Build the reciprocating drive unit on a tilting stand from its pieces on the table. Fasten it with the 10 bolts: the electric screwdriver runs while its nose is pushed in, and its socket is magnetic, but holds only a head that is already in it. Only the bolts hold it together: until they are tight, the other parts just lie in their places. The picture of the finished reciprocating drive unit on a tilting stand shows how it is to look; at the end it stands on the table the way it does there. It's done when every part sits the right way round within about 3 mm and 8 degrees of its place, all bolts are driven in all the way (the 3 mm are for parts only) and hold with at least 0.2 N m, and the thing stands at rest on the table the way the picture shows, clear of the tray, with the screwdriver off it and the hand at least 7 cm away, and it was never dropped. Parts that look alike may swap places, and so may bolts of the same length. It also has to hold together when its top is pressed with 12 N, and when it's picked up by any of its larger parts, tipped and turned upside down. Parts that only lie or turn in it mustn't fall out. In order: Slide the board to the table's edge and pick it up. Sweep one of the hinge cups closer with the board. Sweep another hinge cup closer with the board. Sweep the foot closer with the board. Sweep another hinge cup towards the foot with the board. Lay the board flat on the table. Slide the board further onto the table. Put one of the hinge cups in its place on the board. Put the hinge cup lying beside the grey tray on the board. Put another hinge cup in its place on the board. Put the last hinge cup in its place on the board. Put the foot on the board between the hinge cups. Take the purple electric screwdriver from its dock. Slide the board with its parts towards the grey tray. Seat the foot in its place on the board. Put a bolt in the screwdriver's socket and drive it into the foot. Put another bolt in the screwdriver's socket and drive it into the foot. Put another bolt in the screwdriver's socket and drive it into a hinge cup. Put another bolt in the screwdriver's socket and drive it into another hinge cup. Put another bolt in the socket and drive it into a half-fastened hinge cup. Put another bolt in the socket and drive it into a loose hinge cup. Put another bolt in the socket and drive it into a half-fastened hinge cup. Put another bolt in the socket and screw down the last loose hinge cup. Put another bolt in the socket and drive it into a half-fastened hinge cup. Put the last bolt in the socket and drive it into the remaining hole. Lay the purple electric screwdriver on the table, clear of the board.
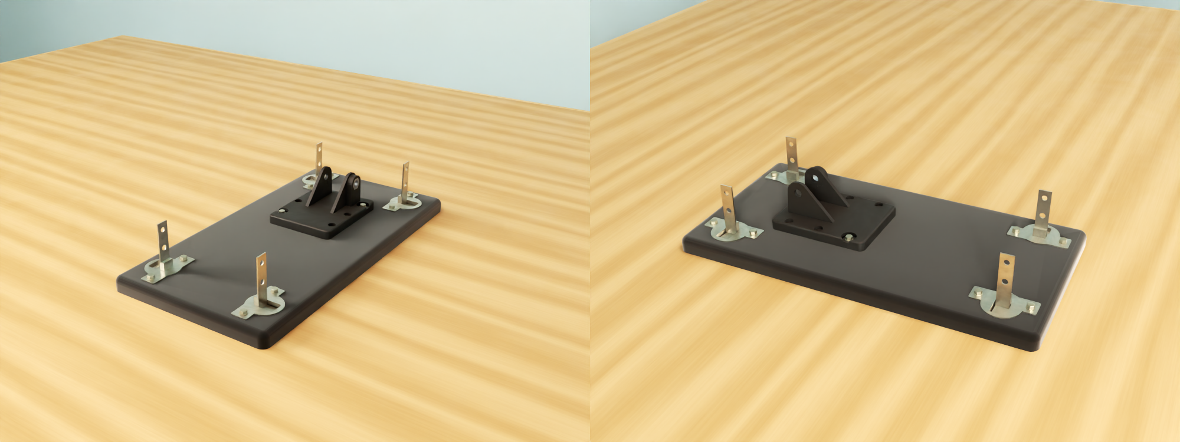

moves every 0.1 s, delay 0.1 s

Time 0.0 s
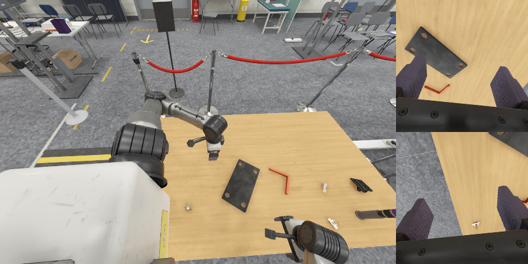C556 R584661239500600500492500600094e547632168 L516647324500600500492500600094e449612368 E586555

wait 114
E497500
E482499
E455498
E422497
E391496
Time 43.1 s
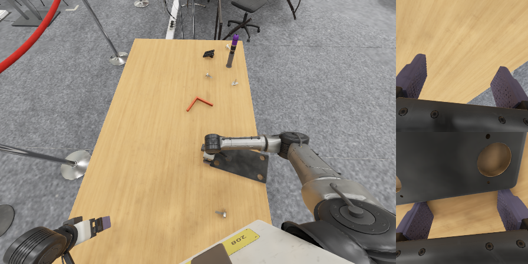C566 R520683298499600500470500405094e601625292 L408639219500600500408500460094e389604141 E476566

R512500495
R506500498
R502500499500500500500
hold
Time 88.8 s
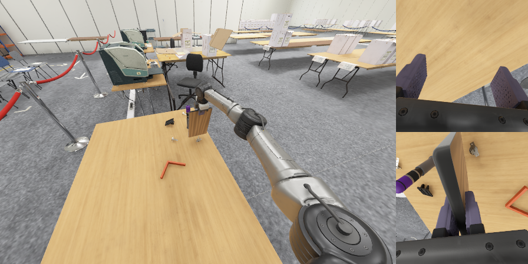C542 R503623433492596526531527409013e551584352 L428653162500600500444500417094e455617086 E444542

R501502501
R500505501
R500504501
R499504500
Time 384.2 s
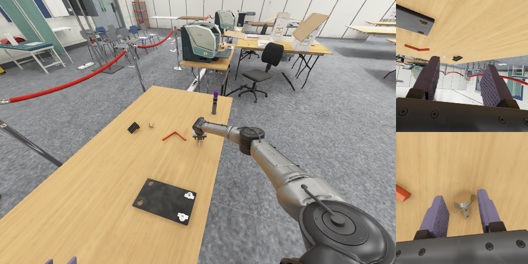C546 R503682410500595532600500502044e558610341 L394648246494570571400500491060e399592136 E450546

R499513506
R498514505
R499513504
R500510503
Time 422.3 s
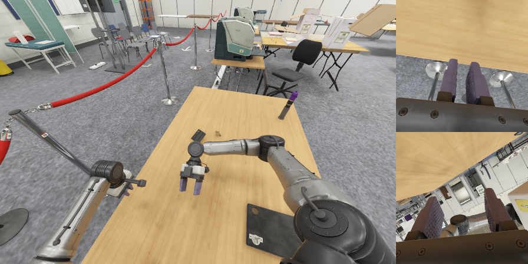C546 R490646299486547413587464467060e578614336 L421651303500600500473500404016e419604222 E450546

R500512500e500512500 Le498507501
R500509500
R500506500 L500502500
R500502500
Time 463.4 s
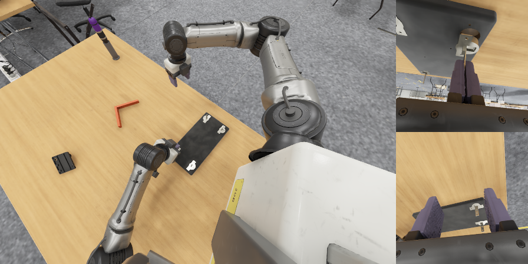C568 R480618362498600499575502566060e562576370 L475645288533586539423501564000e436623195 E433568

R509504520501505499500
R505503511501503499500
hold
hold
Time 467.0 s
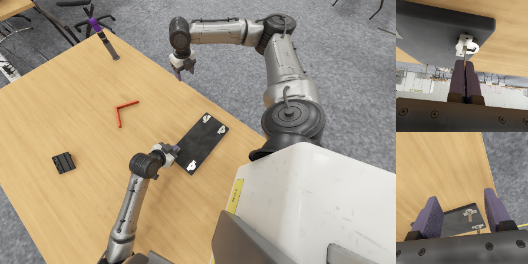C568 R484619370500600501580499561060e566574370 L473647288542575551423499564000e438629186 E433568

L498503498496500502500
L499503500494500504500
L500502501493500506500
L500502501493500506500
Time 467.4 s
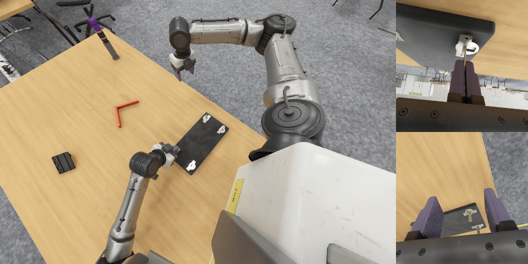C568 R484619370500600501579499561060e566574370 L473648287540578547424500564000e437628188 E433568

L500502501493500506500
L500503501494500506500
L499503500496499504500
L498504500
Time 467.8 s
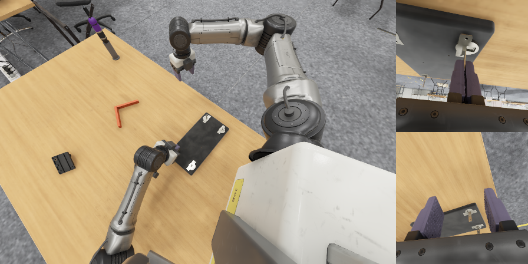C568 R484619370500600501579499561060e566574370 L474649288532586539424499564000e436625194 E433568

L498504499
L499502500
L499501500
hold
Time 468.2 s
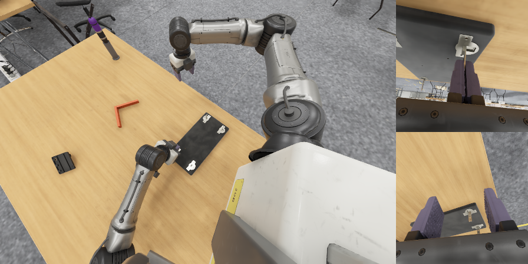C568 R484619370500600501579499561060e566574370 L474650288532587539423500564000e437625194 E433568

L500501500
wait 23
L499501500500500500516
hold
hold
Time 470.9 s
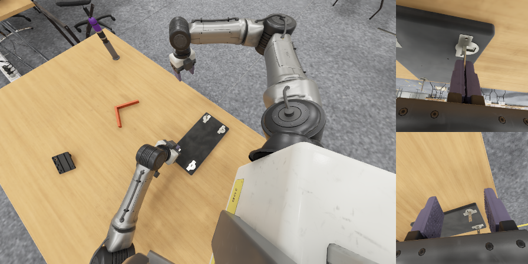C568 R484619370500600501580499561060e566574370 L474650288532587538423500564000e437625194 E433568

hold
L501500501
hold
hold
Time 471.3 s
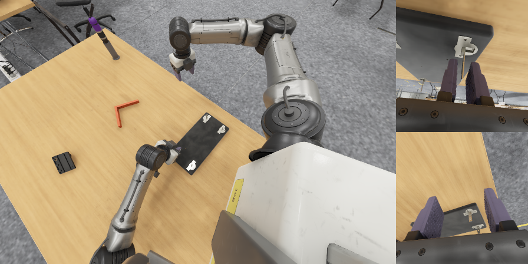C568 R484619370500600501580500561060e566574370 L474650289531587538423500564016e437625194 E433568

hold
hold
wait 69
L500498500
L500495500
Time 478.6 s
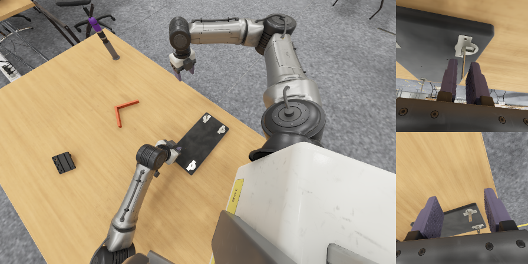C568 R484619370500600501580500561060e566574370 L474650289531587538423500564016e437625194 E433568

L500490500
L500485500
L500480500
L500477500
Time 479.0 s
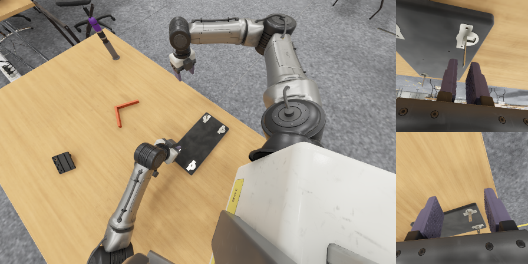C568 R484619370500600501579500561060e566574370 L474645289531587538423500564016e436623195 E433568

L500481500
L500487500
L500494500
L500498500
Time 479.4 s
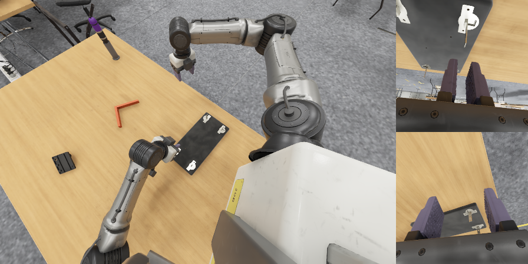C568 R484619370500600501580500561060e566574370 L474638289531587538423500564016e434620197 E433568

hold
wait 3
L500498500
L500494500
L500488500
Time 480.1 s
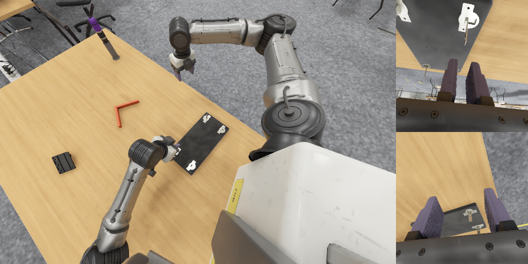C568 R484619370500600501580500561060e566574370 L474637289531587538423500564016e434620197 E433568

L499482501
L499480501
L500483500
L501488500
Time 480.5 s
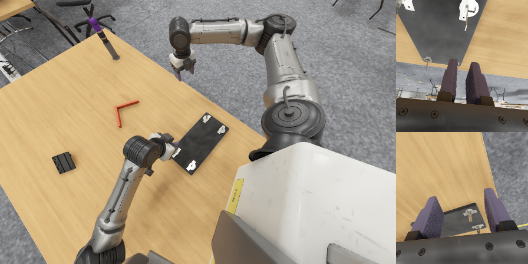C568 R484619370500600501579500561060e566574370 L474630289531587538423500564016e432617199 E433568

hold
hold
hold
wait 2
B500500498
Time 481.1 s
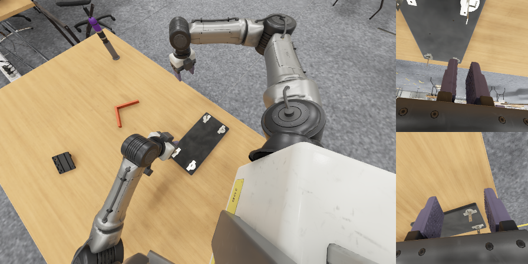C568 R484619370500600501580500561060e566574370 L474627289531587538423500564016e431615200 E433568

B500500489
B500500477
B500500464
B500500453
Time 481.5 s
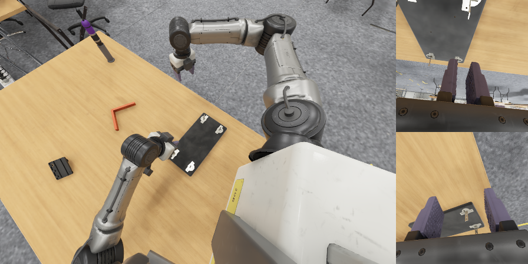C569 R487621371500600501581500558060e569576369 L475629290533587537425500566016e430617203 E433568

B500500443
B500500434
B500500428
B500500425
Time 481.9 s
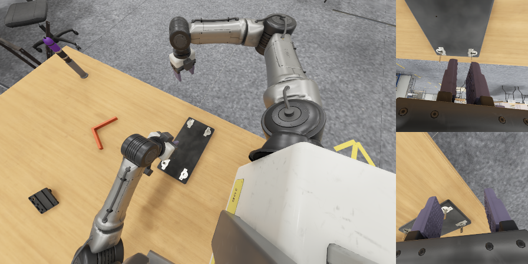C569 R484622373500600501582500558060e562577372 L472630293533587537425500567016e426618203 E433568

B500500424
B500500425
B500500428
B500500434
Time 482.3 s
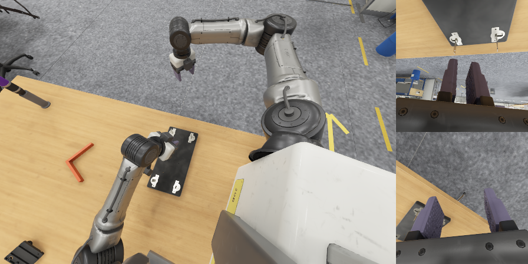C568 R488619371500600501581500558060e566574370 L476627291533587537425500566016e431615200 E433568

B500500441
B500500450
B500500461
B500500474
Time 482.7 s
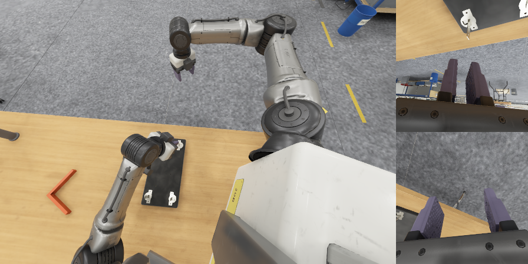C568 R488621370500600501581500559060e570576368 L476630289532587537425500566016e431617202 E433568

L499499499 B500500487
hold
hold
hold
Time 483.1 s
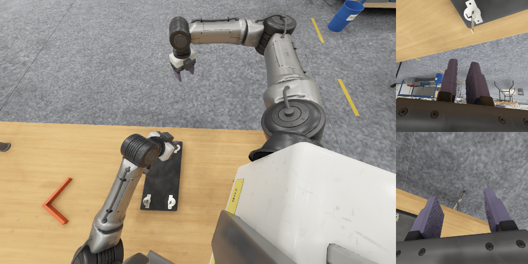C568 R487624373500600500580500560060e569579373 L477632292532587538424500565016e433619204 E433568

hold
hold
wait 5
E502499
E514497
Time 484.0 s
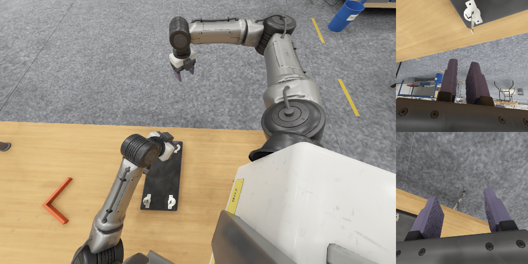C568 R487624373500600501580500560060e569579373 L477632292532587538424500565016e433619204 E433568

E536492
E563487
E590481
E615476
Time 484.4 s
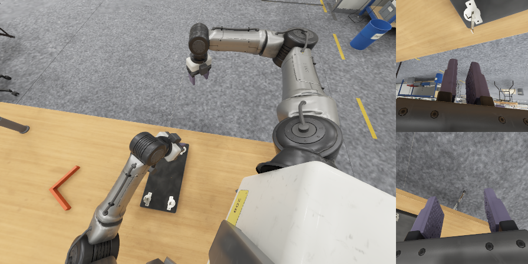C567 R500622370500600501586500551060e581577360 L481630290536587534431500573016e428618208 E443566

E637471
E655468
E666465
E672464
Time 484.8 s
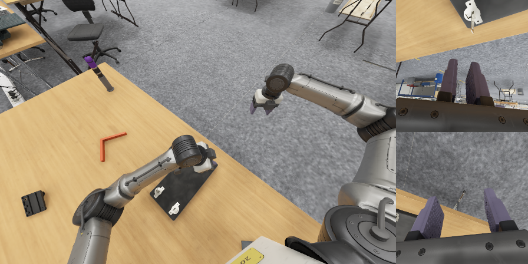C560 R573623349500600500600500497060e637578298 L515631292549587510480500598016e426619250 E482558

E673464
E668465
E656468
E640471
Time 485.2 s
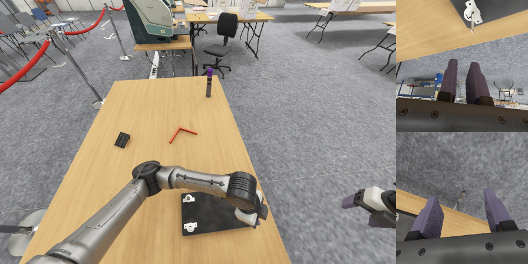C551 R632622265501600500571500430060e644577184 L550630264542587474552500585016e457618293 E520550

E619475
E595480
E566486
E538492
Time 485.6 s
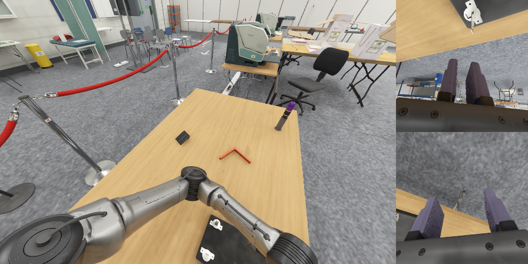C544 R628630196500600500524500403060e595585121 L558638237522587456589500545016e494626312 E549544

hold
hold
hold
hold
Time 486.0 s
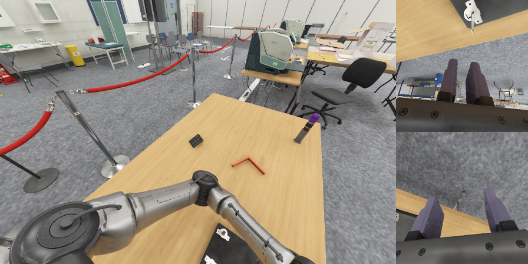C543 R619627172500600500510500400060e576582102 L556635223516587453595500532016e503623306 E554543

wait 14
L500500500500500500540
L498500504500499501540
L496500510500497502540
L493501520501495503540
L489502530501492504540
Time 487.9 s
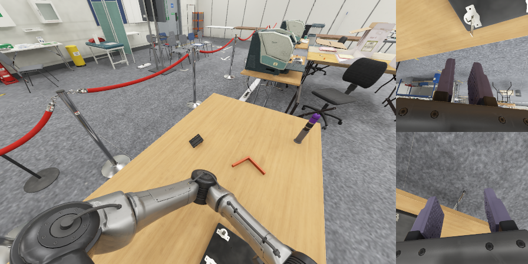C543 R619627172500600500509500400060e576582102 L554635226516587454594501534027e502623308 E554543

L485503539501490506540
L483503545502489507540
L482503547502488507540
L482502547502487507500
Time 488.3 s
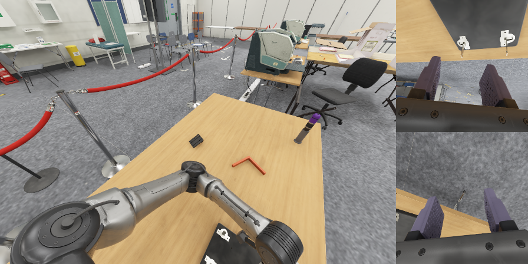C543 R619627172500600500509500400060e576582102 L547636246515590459586509551067e489622321 E554543

L482503546502487507500
L482503546502488507500
L482503547502488507500
L483502548502487507500
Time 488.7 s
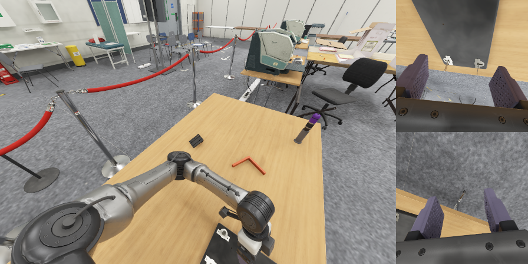C543 R619627172500600500509500400060e576582102 L539637267513592464573516566089e474620333 E554543

L483503548502487506500
L483504547502487506500
L482503547502487506500
L482502546502487506500
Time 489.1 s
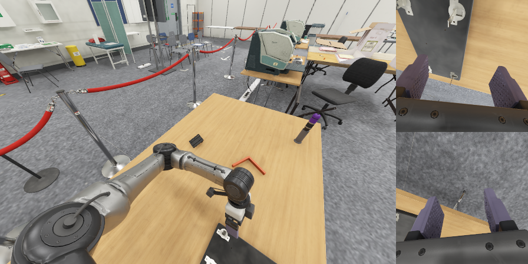C543 R619627172500600500509500400060e576582102 L533638285511594468559519578089e463617339 E554543

L483502546503487505500
L484503547503487505500
L484502547503487505500
L483502548503487505500
